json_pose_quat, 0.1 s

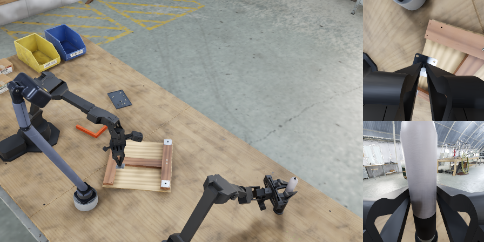R 594 -651 159, 79 -62 0, -62 -79 0, 32. L 176 -24 133, -11 -31 -95, 57 76 -31, 7. Camera -453 -778 1339, 59 43 -69, 66 -74 10
{"right": {"position": [0.594, -0.651, 0.159], "rotation": [0.233, 0.669, -0.230, 0.668], "gripper": 0.032}, "left": {"position": [0.176, -0.024, 0.133], "rotation": [0.005, -0.303, -0.939, 0.165], "gripper": 0.007}}

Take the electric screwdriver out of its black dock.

{"right": {"gripper": 0.022}, "left": {"position": [0.149, -0.012, 0.106], "rotation": [0.012, -0.308, -0.948, 0.078], "gripper": 0.000}}
